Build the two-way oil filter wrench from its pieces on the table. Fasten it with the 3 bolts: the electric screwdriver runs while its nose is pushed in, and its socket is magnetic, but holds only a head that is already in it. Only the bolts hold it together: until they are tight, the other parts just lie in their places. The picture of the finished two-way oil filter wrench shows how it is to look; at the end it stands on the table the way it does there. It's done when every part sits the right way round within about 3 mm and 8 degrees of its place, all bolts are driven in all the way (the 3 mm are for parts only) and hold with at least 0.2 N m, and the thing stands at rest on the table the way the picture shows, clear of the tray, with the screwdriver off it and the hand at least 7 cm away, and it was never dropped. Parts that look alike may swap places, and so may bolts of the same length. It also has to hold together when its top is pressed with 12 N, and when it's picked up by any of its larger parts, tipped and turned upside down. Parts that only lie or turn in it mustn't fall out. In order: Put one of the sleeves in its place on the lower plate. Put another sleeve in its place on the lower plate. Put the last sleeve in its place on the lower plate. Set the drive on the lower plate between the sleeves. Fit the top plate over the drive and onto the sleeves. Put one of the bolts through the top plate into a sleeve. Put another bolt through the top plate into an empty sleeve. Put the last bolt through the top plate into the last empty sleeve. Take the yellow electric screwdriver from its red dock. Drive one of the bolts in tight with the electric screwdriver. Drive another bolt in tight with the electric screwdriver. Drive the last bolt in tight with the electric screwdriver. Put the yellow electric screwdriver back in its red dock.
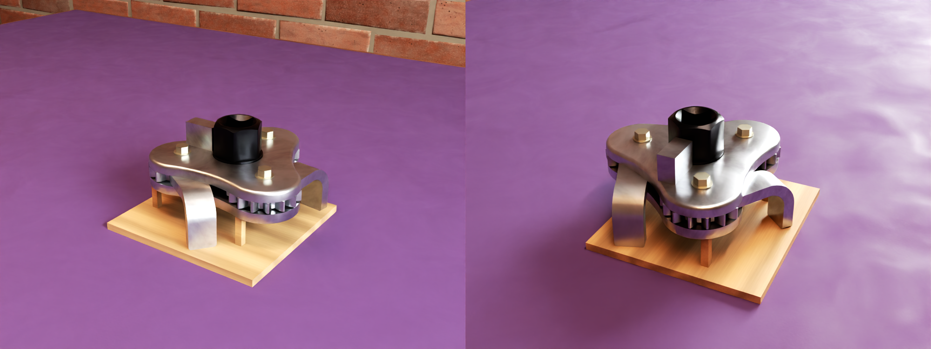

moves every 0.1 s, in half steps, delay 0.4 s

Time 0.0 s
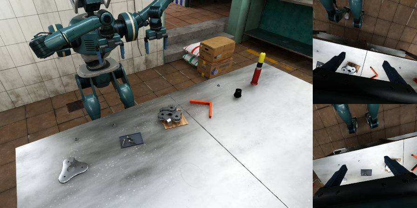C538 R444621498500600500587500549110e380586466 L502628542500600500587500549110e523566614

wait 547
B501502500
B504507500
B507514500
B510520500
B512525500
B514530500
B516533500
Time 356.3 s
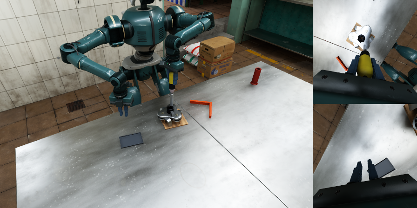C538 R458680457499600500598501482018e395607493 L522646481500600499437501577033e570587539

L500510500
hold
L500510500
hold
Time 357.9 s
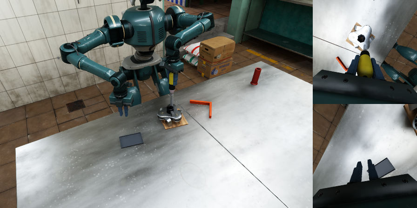C538 R458680457499600500598501482018e395607493 L522647481500600499437500577033e570587539

hold
L500510500
hold
hold
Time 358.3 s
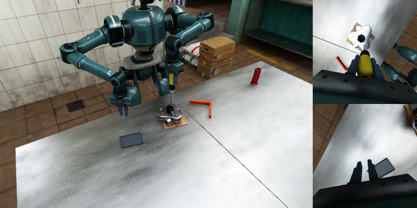C538 R458680457499600500598501482018e395607493 L522647481500600499437500577033e570587539

hold
hold
hold
hold
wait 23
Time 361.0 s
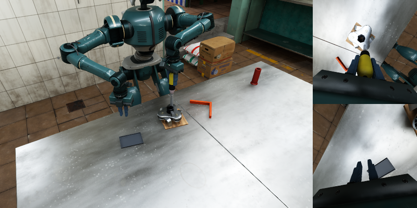C538 R458680457499600500598501482018e395607493 L522647481500600499437500577033e570587539

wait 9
L500502500
L500488500
L502470501
L504454502
L517440511
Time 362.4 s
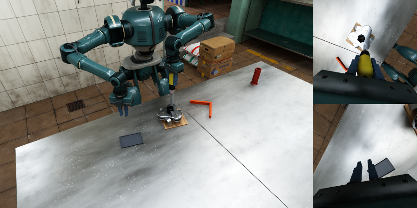C538 R458680457499600500598501482018e395607493 L522647481500600499437500577033e570587539

L541444525
L568450534
L584460543
L591468547
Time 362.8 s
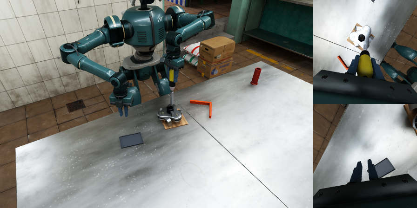C538 R458680457499600500598501482018e395607493 L523639482499600499437500577033e571584540

L593476550e571486563
L596480549
L598482550
L596484549
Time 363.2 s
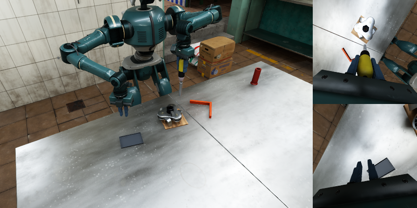C538 R458680457499600500598501482018e395607493 L539631490499600499437500577033e585580551

L597484548
L596486549
L596488549
L595488551e536506572
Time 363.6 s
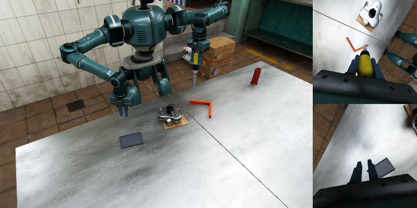C538 R458680457499600500598501482018e395606493 L560627501499600499437500577033e599579565

L596488549
L594490548
L596492549
L596490549
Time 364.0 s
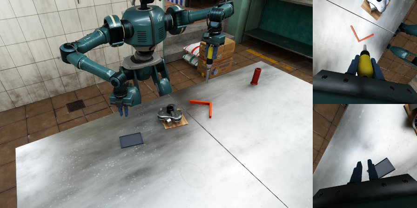C538 R458680457499600500598501482018e395606493 L580625511499600499437500577033e608581580

L596492549
L596494549e509510555
L596496549
L596494549
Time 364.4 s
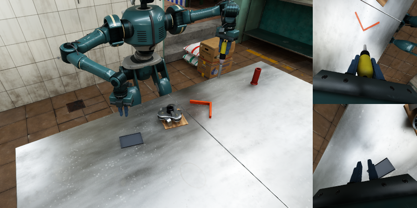C538 R458680457499600500598501482018e395606493 L600623521499600499437500577033e613584594

L596496549
L598498550
L596500549
L596500549
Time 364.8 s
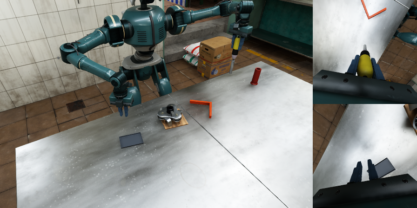C538 R458680457499600500598501482018e395606493 L620622532499600499437500578033e615587604

L596500549e500498513
L596502549
L596504549
L593508548
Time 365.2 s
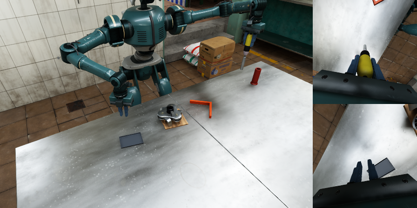C538 R458680457499600500598501482018e395606493 L640622542499600499437500577033e615590609

L588512543
L572518534
L545524522
L520522509
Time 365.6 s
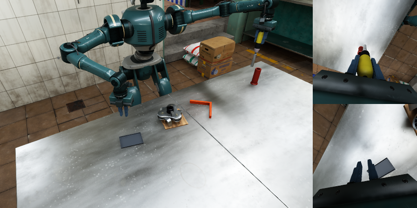C538 R458680457499600500598501482018e395606493 L660623553498600499437500577033e615589609

L506510501
hold
hold
hold
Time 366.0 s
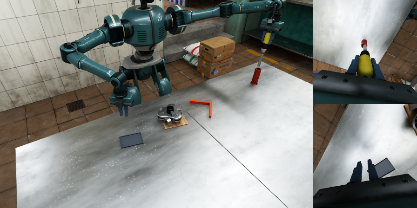C538 R458680457499600500598501482018e395606493 L671628558499600499437500577033e615590605

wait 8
L500500500
L498510499
L498522499
L499530502
L501532503
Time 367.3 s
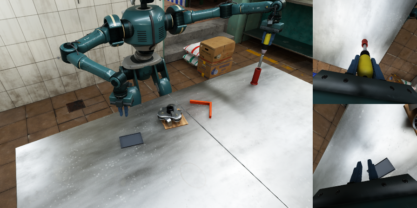C538 R458680457499600500598501482018e395606493 L671629558499600499437500577033e615590605

L500534500
L498538499
L498548499
L500558500
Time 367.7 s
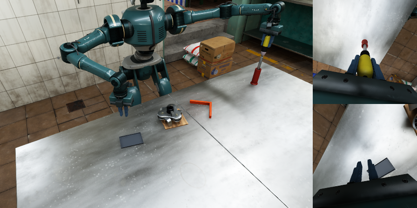C538 R458680457499600500598501482018e395606493 L671634558499600499437500577033e616593607

L500564500
L502562501
L499552502
L499538502
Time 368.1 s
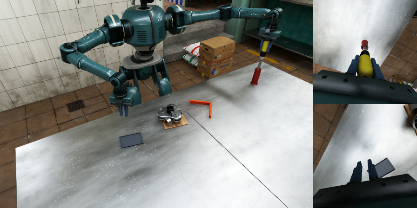C538 R458680457499600500598501482018e395606493 L671643558499600499437500577033e616596608

L499528502
L502520501
L500510500
L500502500501500498500
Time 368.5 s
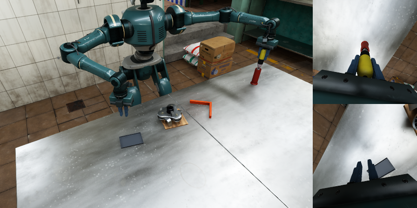C538 R458680457499600500598501482018e395606493 L671656558499600499437500577033e616600609

hold
hold
hold
L501502503500500500520
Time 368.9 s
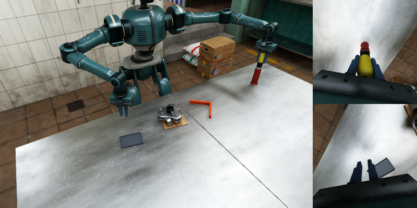C538 R458680457499600500598501482018e395606493 L671659558499600499437500577033e616601609

hold
hold
hold
hold
hold
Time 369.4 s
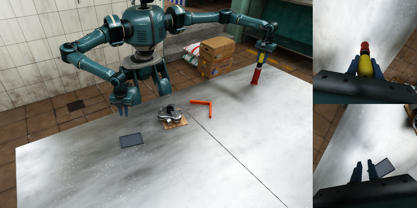C538 R458680457499600500598501482018e395606493 L671659558500600499437500577038e616601609

L499492497
L499478497
L500456500
L500436500e498474499
L502424501
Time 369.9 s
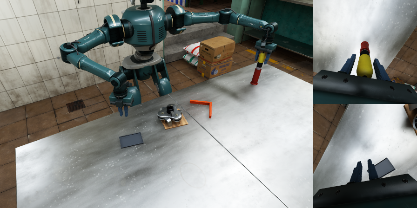C538 R458680457499600500598501482018e395606493 L671659558500600500437500577053e616601609

L501424498
L501434498
L501450498
L500470500
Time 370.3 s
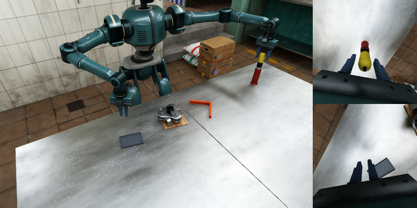C538 R458680457499600500598501482018e395605493 L671649558500600499437500578053e616596609

L500488500
hold
L500500500
hold
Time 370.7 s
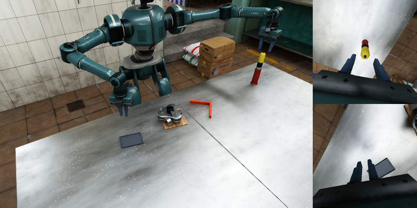C538 R458680457499600500598501482018e395606493 L671637558500600499437500578053e616593607

hold
hold
hold
hold
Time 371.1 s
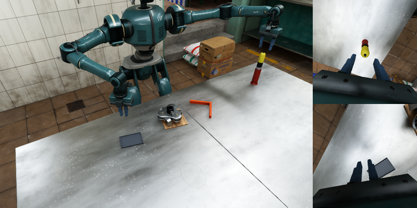C538 R458680457499600500598501482018e395606493 L671636558500600500437500578053e616593607

hold
hold
hold
hold
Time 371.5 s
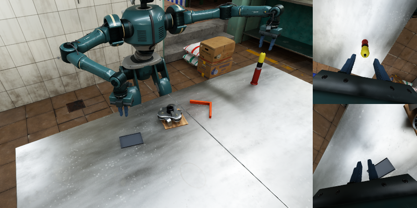C538 R458680457499600500598501482018e395606493 L671636558500600500437500578053e616593607

hold
hold
hold
hold
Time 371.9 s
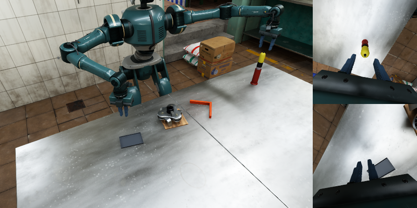C538 R458680457499600500598501482018e395606493 L671636558500600500437500578053e616593607

done
